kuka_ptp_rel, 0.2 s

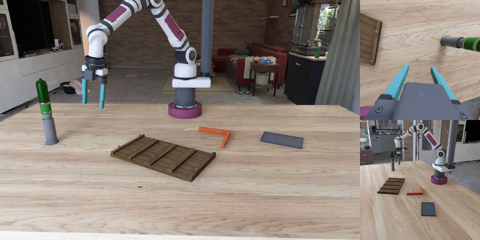R joints 41 36 88 -30 62 -36, 321 -340 145, -7 -19 -98, -22 -95 20, 60. Camera 1231 17 410, -94 -3 -34, -3 100 0

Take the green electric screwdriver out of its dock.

PTP_REL {A1 4.01, A2 -0.46, A3 -0.19, A4 5.93, A5 -3.65, A6 1.01}
